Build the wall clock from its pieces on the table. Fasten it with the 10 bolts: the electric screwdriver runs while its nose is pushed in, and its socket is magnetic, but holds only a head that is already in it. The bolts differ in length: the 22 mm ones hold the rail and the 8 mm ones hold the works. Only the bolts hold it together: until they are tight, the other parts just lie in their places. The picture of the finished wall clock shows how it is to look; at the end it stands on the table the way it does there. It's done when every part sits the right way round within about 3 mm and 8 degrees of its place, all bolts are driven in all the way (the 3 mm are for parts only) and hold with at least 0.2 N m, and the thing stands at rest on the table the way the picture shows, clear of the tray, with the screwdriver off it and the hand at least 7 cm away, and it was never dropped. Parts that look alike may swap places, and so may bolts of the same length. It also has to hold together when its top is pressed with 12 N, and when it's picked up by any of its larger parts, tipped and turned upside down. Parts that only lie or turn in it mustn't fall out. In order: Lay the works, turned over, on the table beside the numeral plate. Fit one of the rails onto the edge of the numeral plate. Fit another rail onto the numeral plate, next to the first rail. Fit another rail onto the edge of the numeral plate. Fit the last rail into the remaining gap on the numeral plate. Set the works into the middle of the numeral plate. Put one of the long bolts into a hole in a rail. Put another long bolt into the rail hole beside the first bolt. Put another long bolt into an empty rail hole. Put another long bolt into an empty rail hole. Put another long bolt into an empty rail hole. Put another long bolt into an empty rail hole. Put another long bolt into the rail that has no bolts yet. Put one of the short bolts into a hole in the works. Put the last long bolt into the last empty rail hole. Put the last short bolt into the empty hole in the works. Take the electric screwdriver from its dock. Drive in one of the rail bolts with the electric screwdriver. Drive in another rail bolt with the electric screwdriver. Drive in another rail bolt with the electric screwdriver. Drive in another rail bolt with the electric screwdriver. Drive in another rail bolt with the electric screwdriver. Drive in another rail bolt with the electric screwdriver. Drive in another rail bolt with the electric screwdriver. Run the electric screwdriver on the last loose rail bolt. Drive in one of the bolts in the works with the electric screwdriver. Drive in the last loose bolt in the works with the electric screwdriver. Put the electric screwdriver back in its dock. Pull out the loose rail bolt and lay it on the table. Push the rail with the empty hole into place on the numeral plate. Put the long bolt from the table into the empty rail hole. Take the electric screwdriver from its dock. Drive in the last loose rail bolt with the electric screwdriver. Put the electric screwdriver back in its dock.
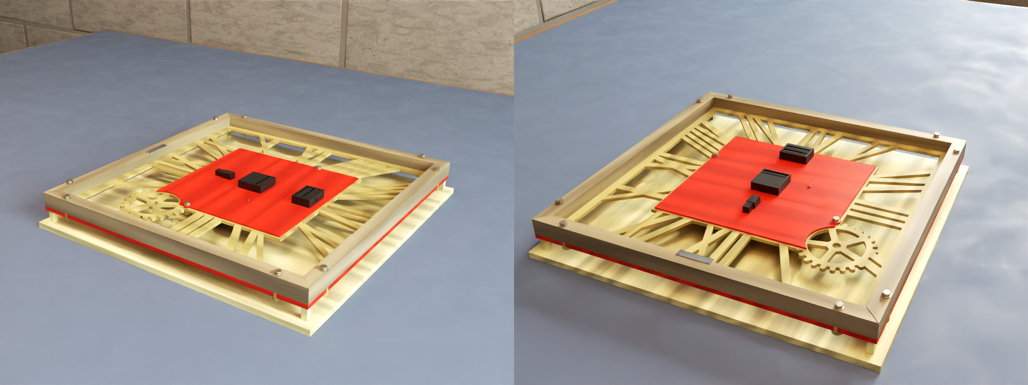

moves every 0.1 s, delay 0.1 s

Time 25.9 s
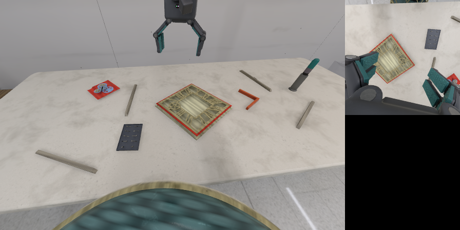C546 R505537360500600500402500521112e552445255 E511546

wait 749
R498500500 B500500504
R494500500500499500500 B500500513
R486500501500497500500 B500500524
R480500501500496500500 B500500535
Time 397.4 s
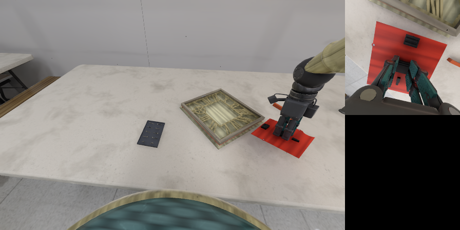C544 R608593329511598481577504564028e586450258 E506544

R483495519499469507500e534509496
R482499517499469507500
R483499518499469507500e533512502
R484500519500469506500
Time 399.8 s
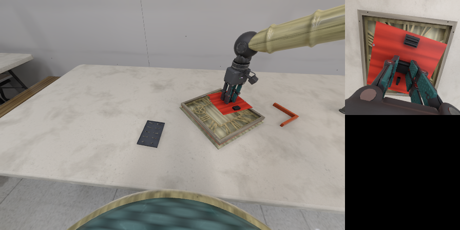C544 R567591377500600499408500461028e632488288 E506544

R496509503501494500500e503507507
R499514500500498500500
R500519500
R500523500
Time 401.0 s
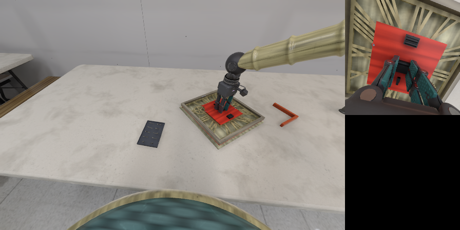C544 R565608378500600500412500452028e632494295 E506544

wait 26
R500500500
R500503500
R500505500501500500500
R500505499
R500503499
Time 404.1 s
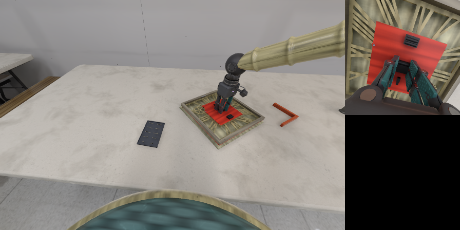C544 R565609378500600500412500452028e632495296 E506544

hold
hold
hold
hold
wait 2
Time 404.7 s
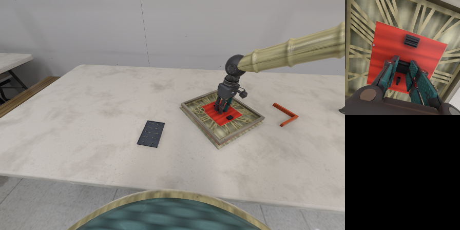C544 R565610378500600501412500452028e632495296 E506544

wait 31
R498500500
R497500500
hold
hold
hold
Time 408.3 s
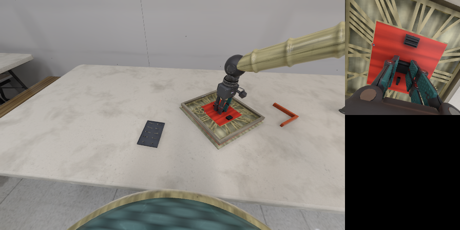C544 R565610378500600501412500452028e632494296 E506544

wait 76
R500499500500499500514
R500499500500499500507
hold
hold
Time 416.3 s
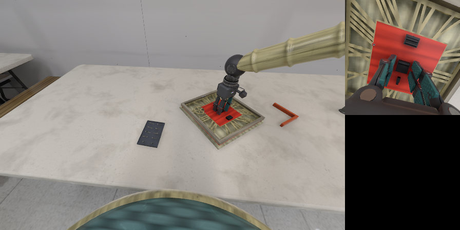C544 R565610378500600501413500451034e632495296 E506544

hold
hold
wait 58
R499495500
R499486500e501497495
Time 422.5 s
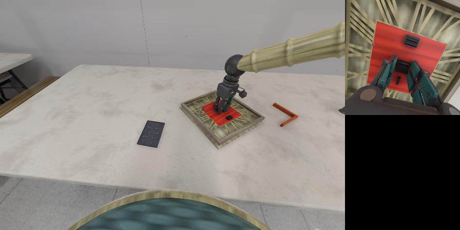C544 R565609378500600501413500451035e632494296 E506544

R494477498500499501478
R485474493502497505500
R473479488503494509500e513502487
R463491483504491512500
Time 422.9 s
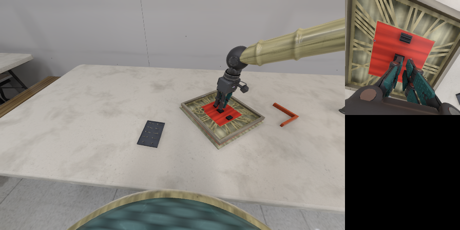C544 R558600375493600503416496447013e635493291 E506544

R455500482505490514500e515514498
R452502482507490515500
R451501482507490515500
R451500480508490515500e511516503
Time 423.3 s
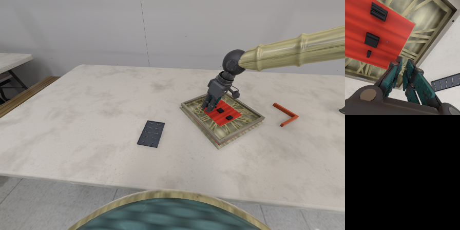C544 R538600368472596510426485434013e639498291 E506544

R451500479508490516500
R454500479509490516500
R454499480509490515500
R453500481510490514500e500510512
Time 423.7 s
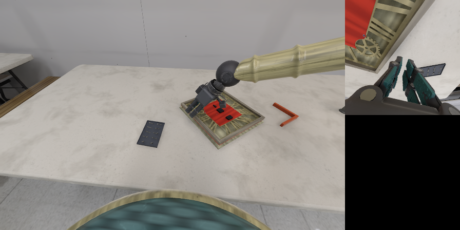C544 R518599360451586516441481422013e641502293 E506544

R453499481511491515500
R453499480511491515500
R459498482510493513500
R473499488507495509500
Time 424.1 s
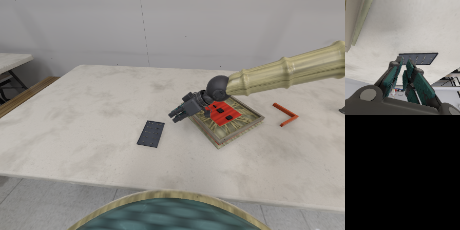C544 R498599351432570522455485412013e634499298 E506544

R484499492504497505500e483486503
R488500494503498504500e481483502
R485501493503498504500
R486500493503498504500e441447491
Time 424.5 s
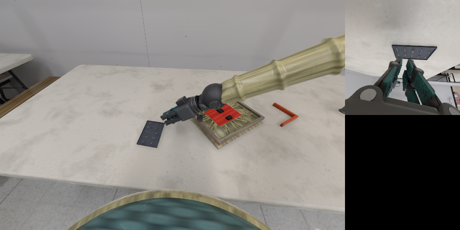C544 R492599349428565523459486410013e621488299 E506544

R487499494504498503500
R487499494504498504500
R476501490507496507500e446477504
R464502485510495509500e443486513
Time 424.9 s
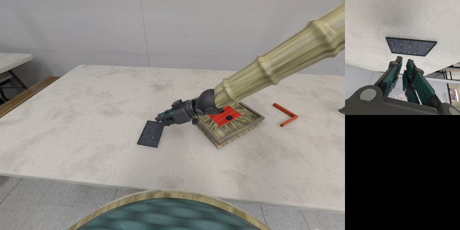C544 R485599346422558524464490407013e597472298 E506544

R461508484511496510500
R464515484510497510500
R476520489507498507500
R489520495
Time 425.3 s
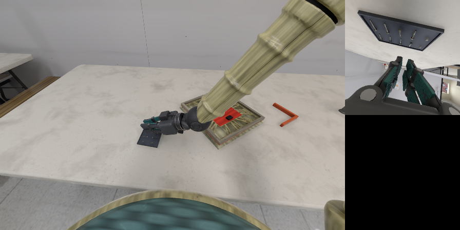C544 R471604340415545528469499405013e573471307 E506544

R497514498501499501500
hold
hold
R500500499
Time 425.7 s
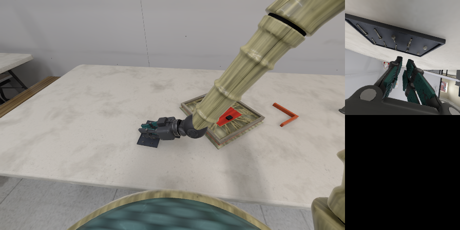C544 R470608340414544528469500405013e570474311 E506544

hold
hold
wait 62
R500503500
R501507500
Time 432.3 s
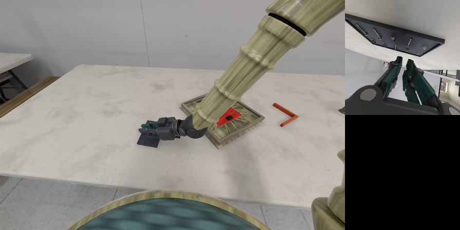C544 R470608340414544527469500405013e570474312 E506544

R501510500
R500510500
R499508500
R499506500
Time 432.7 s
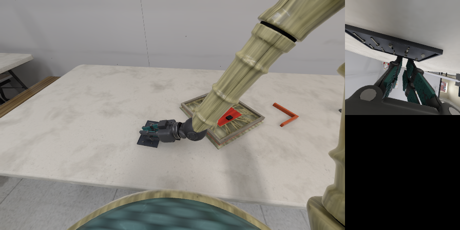C544 R470612339414544527469500405013e568477315 E506544

R500504500
R500502500
hold
hold
hold
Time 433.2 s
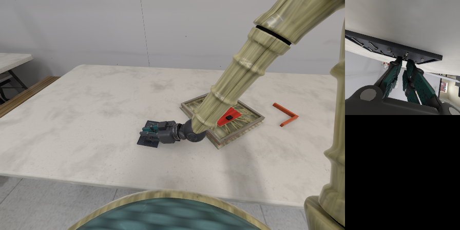C544 R470613340414544527469500405013e567478316 E506544

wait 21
R500500501
R500501501
R500501501
hold
hold
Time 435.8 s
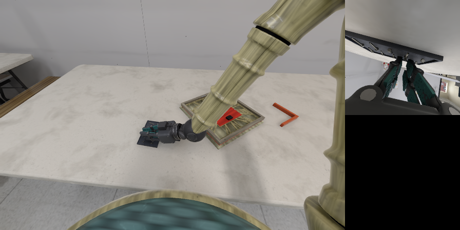C544 R470614340414544527469500405013e567478317 E506544

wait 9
R500500500500500500493
R500500500500500500493
hold
hold
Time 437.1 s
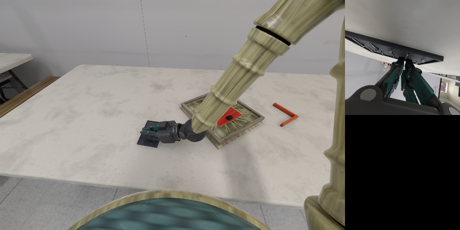C544 R470614340414544527469500405007e568479317 E506544

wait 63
R500499500
R500491501
R500482503499500499500
R505480509494501495500
R512484516490502491500
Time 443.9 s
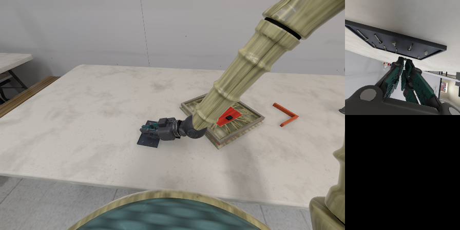C544 R471608342416547526469497405007e573474311 E506544

R516490522487502489500
R517494524487503488500e560517498
R514497521490503490500e560529506
R509498514493502493500
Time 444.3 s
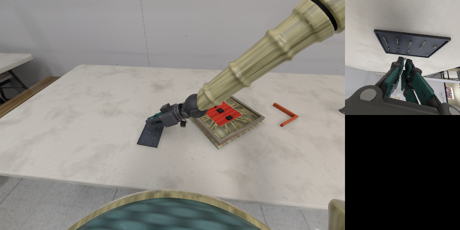C544 R477605351425564520464486408007e596480309 E506544

R507498511494502494500
R509498513495503494500
R509498513495502494500
R509497516492503492500e520528509
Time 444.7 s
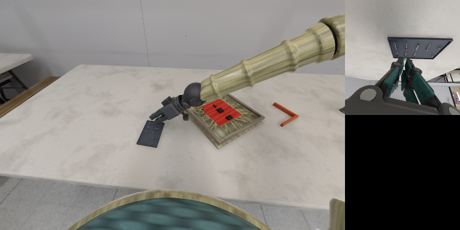C544 R481604356432572516459482410007e619502315 E506544

R514496521489504489500
R516494524488505487500
R517493525488505486500
R517494525489506486500
